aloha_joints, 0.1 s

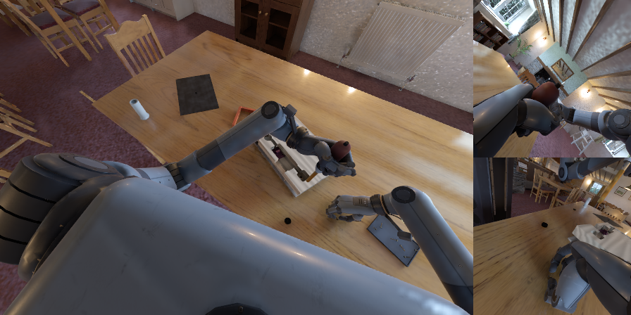R joints -12 58 -13 113 89 -78 -66, 324 -300 1, -23 -1 -97, 5 100 -2, 3, tips 17 33 107, 25 60 109, 6 44 75, -13 40 67. L joints 19 12 -34 113 106 -71 30, 306 -153 310, -91 -42 3, -42 91 -3, 0, tips 38 -57 105, 24 -36 71, 6 -35 70, -12 -31 66. Torso joints 673. Base. Head 21 62. Camera 111 23 648, 43 17 -88, 36 -93 0
[0.332, 0.216, -0.587, 1.978, 1.854, -1.245, 0.522, 0.00, 0.038, -0.057, 0.105, 0.024, -0.036, 0.071, 0.006, -0.035, 0.070, -0.012, -0.031, 0.066, -0.206, 1.016, -0.231, 1.971, 1.556, -1.357, -1.160, 0.03, 0.017, 0.033, 0.107, 0.025, 0.060, 0.109, 0.006, 0.044, 0.075, -0.013, 0.040, 0.067, 0.673, 0.000, 0.000, 0.000, 0.366, 1.086]

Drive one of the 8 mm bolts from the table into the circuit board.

[0.335, 0.218, -0.587, 1.980, 1.851, -1.245, 0.523, 0.00, 0.037, -0.062, 0.103, 0.025, -0.044, 0.057, 0.006, -0.043, 0.057, -0.013, -0.041, 0.054, -0.200, 1.011, -0.240, 1.960, 1.553, -1.356, -1.167, 0.03, 0.017, 0.033, 0.107, 0.025, 0.060, 0.109, 0.006, 0.044, 0.074, -0.013, 0.041, 0.066, 0.673, 0.000, 0.000, 0.000, 0.366, 1.086]
